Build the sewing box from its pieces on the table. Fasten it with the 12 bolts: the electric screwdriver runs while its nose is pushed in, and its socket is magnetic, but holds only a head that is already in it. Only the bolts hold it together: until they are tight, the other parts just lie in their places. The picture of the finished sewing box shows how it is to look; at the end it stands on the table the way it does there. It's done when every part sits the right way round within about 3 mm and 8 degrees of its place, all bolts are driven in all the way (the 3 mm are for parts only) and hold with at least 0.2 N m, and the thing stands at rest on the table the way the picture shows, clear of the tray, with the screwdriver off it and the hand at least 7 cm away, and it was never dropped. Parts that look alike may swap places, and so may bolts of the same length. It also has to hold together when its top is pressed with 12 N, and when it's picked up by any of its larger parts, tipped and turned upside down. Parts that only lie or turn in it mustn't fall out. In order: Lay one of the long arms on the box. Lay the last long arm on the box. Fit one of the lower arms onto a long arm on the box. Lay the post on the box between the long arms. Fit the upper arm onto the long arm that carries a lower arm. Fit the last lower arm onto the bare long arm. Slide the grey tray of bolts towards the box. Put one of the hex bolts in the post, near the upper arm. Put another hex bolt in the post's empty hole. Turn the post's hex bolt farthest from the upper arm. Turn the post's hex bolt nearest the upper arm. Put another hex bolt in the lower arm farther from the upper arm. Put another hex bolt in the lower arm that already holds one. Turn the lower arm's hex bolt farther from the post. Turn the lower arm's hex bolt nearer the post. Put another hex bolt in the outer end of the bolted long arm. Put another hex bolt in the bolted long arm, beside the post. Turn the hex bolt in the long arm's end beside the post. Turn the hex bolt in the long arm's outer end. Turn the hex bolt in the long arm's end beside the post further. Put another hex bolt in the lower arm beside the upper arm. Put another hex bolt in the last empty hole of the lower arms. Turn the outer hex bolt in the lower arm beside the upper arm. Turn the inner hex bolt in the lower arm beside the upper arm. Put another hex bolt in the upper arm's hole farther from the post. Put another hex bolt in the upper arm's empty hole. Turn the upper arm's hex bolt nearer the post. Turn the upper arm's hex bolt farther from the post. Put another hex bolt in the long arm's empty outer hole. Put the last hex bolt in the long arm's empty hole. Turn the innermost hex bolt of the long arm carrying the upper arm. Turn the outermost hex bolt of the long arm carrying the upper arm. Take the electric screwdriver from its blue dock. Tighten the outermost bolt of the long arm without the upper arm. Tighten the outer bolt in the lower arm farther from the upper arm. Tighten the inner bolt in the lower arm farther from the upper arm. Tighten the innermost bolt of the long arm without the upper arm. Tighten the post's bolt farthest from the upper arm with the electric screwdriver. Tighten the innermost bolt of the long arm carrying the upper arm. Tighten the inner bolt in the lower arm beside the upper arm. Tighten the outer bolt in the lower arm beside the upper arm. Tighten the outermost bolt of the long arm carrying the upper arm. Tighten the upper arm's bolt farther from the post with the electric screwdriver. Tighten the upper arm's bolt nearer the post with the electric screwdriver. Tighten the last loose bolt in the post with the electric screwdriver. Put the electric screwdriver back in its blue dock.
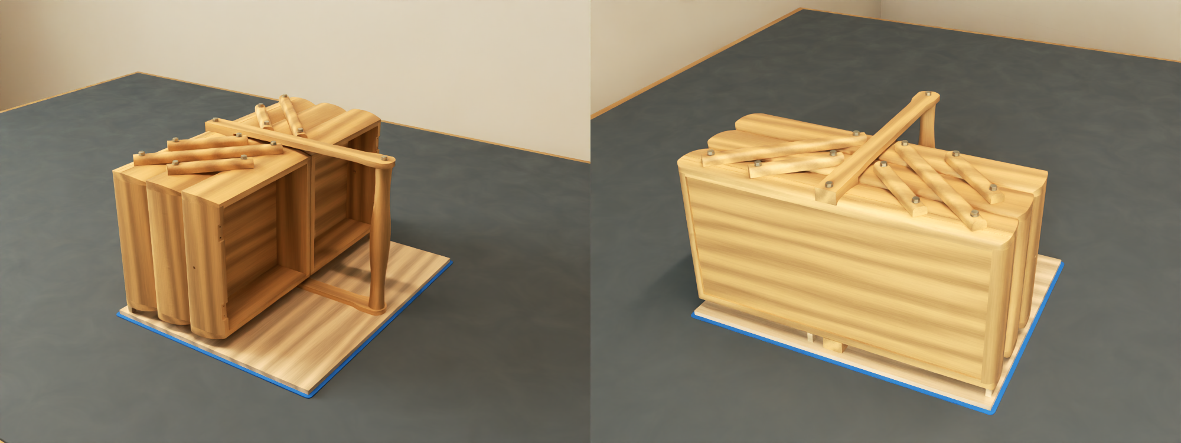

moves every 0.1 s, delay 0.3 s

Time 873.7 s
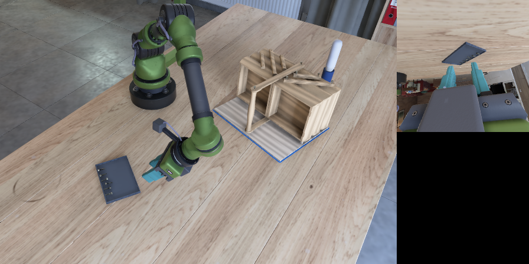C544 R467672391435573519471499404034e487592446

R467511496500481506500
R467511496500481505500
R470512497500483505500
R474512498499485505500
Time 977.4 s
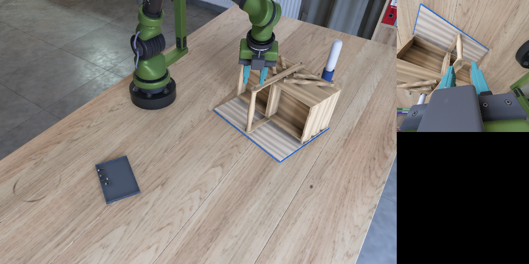C544 R538639447504597524401500514034e478565482

R469515469507509498500
R469517470507509498500
R467518472506508498500
R464518474506508498500
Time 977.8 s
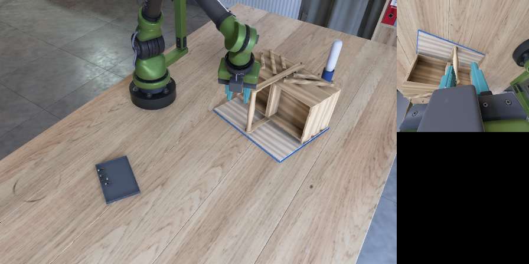C544 R526642432510594534404500528034e477568474

R463517476506509497500
R462517477506509497500
R462518479506508497500
R461519480506508497500
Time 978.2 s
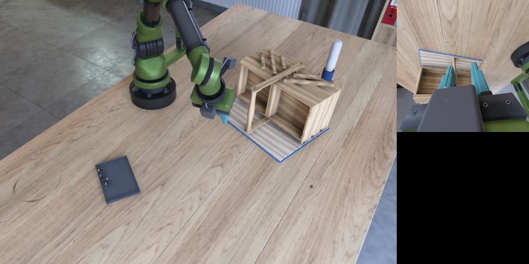C544 R512650420518589541408500539034e474572464

R459519482506509497500
R457518484506509496500
R457516488505509496500
R457515491505508496500
